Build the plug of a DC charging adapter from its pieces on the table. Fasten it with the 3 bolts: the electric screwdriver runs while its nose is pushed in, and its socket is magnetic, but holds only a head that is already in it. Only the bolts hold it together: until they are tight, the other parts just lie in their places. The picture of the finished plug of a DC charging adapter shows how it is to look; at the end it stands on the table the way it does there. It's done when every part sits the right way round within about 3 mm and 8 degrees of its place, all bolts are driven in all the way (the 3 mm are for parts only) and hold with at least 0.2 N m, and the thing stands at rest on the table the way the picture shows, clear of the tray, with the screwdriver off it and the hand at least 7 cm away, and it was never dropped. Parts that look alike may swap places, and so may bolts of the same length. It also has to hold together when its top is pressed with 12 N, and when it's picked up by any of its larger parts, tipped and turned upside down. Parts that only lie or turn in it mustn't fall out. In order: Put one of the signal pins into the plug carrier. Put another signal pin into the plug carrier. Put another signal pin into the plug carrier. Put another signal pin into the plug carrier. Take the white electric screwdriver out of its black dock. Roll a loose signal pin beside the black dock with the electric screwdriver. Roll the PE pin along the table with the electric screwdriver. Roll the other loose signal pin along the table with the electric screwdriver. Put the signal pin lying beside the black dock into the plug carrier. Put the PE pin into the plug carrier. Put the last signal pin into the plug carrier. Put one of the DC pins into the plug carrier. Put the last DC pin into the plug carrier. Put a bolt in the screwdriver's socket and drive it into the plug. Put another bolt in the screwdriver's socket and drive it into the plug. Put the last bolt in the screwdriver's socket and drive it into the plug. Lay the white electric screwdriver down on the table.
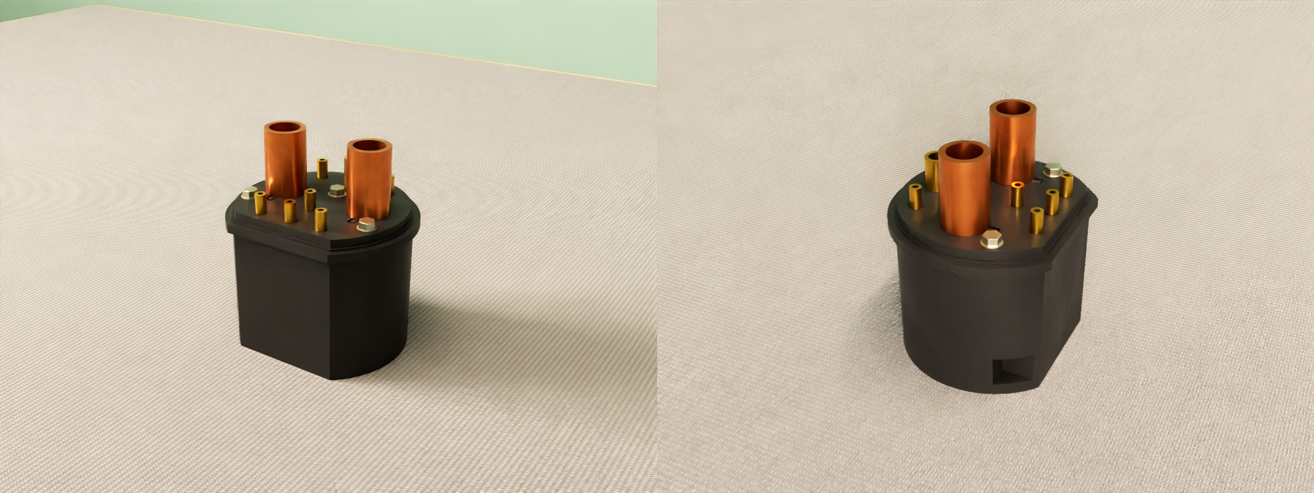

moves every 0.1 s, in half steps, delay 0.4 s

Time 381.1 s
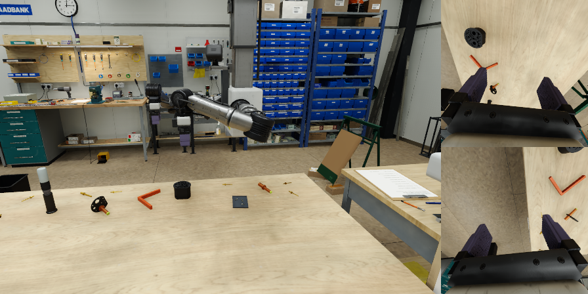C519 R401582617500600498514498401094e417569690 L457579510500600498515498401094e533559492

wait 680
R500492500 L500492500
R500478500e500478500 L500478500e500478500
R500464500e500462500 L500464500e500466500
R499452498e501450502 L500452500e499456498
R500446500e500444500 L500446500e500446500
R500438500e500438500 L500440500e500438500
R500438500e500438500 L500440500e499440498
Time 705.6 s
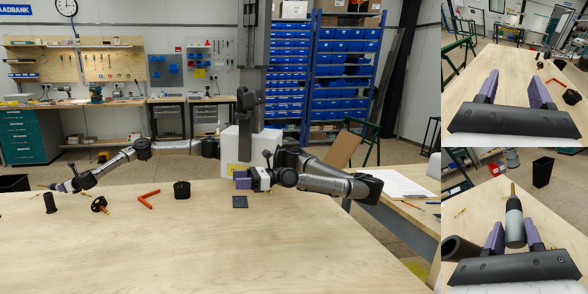C519 R290651550412534534536500593037e386614592 L508597453400500492492499600056e632614466

R506462499500510504500
R503482501
R502492499
hold
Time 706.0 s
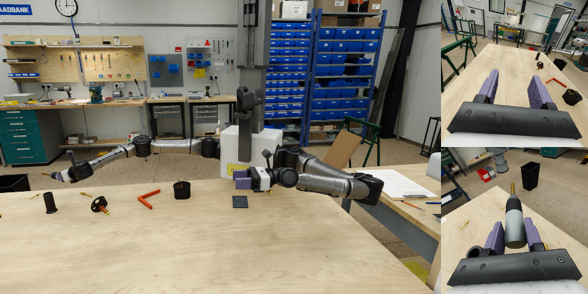C519 R293634549418534546549500587037e386609590 L507597453400500492492499600056e632614466

hold
hold
hold
R497494499503500501500 L500498500
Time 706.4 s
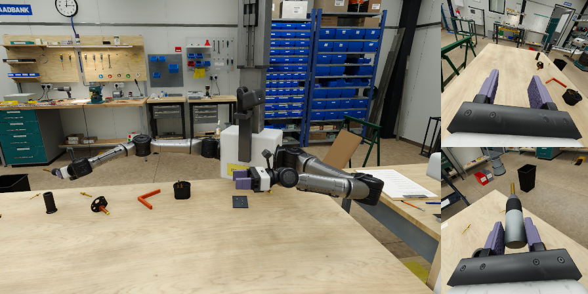C519 R294631549419533548551500586037e386608588 L508597453400500492492499600056e632614466

R497486499e501482497 L500490500
R499480498 L497482499
R499482498 L497484499
Re500492500
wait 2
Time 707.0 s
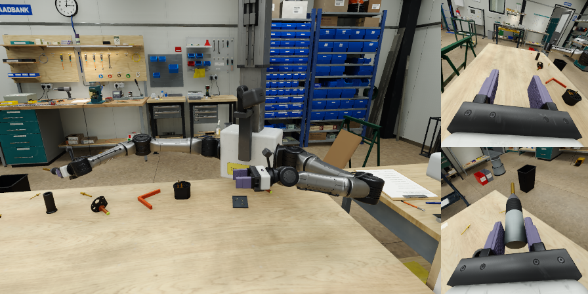C519 R294629549419533549551499586037e386607588 L508595453400500492492499600056e632613466

hold
hold
hold
hold
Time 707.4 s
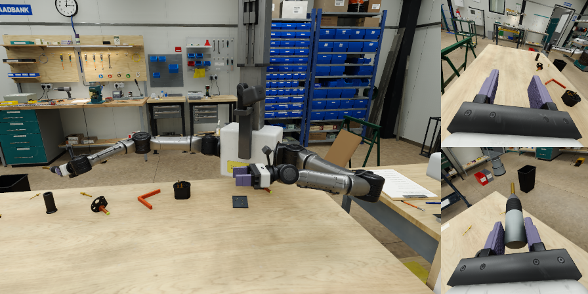C519 R294628549419533549551499586037e386604588 L507594453400500492492499600056e632610466

B495497499
B486491498
R498498505 B475484497
R495498512501500502500 B464477496
B456472494
B450468493
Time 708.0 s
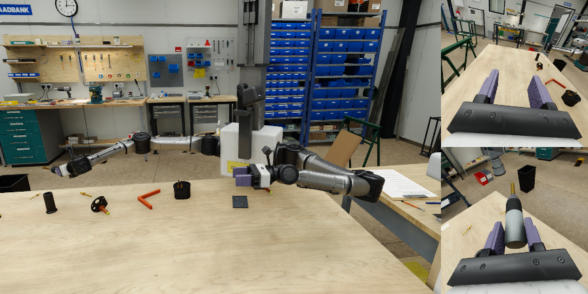C519 R294628549419533549551500586037e386604589 L507594453400500492492500600056e632611467

B447466493
R500496500 B447466493
B448466493
B453468494
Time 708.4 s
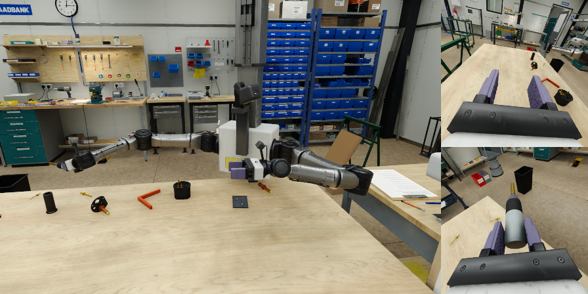C519 R291628569420533549552500585037e384604607 L503594471400500494494499600056e628611482

B459472495
B467478496
B476484497
B487491498
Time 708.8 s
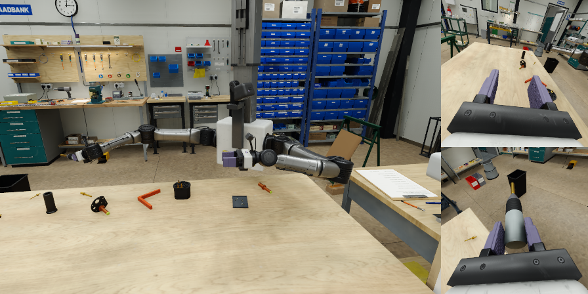C519 R287628602421533551554500584037e380604638 L497594499400500496496499600056e622611508

hold
hold
hold
hold
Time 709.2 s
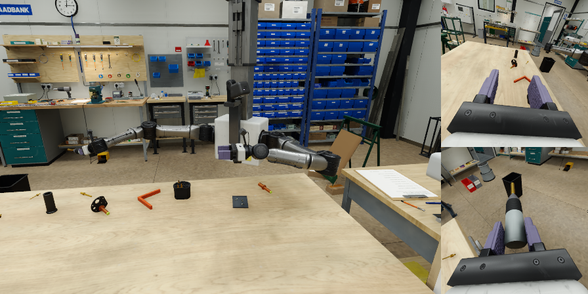C519 R284628624421533552555500583037e378604658 L493594518400500497497499600056e618611524

hold
hold
hold
hold
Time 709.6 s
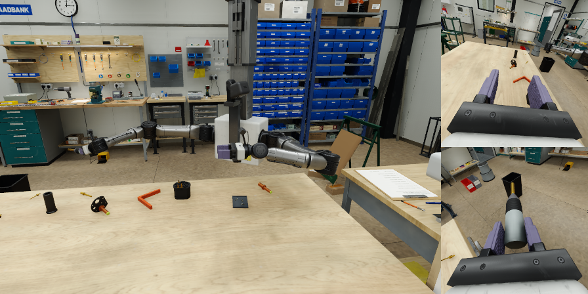C519 R284628624421533552555500583037e378604659 L493594518400500497497499600056e618611525

hold
hold
hold
hold
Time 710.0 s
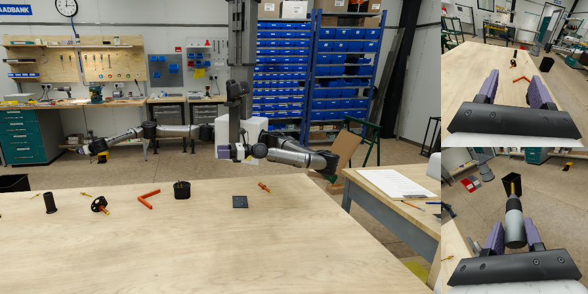C519 R284628625422533552555500583037e378604659 L492594518400500497497499600056e618611525

hold
hold
hold
R500496496501496502500
